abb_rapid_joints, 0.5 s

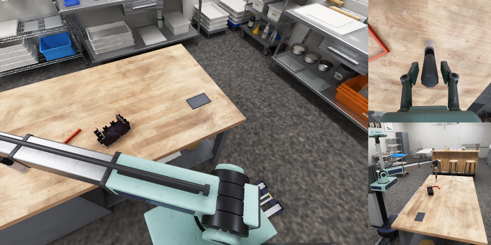R joints -50 91 268 268 0 -91 39, 689 760 196, 0 -1 -100, -19 98 -1, 50. Torso joints 680. Base. Camera 20 138 899, 52 -25 -82, -44 -90 0
MoveAbsJ [-50.1,90.8,268.2,268.3,0.1,-91.1,39.2], vmax, fine, tool0;
g_MoveTo 49.9;
Set_torso [680.0];
Set_base [0.0,0.0,0.0];

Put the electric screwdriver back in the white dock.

MoveAbsJ [-50.1,95.6,270.7,270.8,0.1,-96.0,39.2], vmax, fine, tool0;
Set_base [0.0,-0.3,0.0];
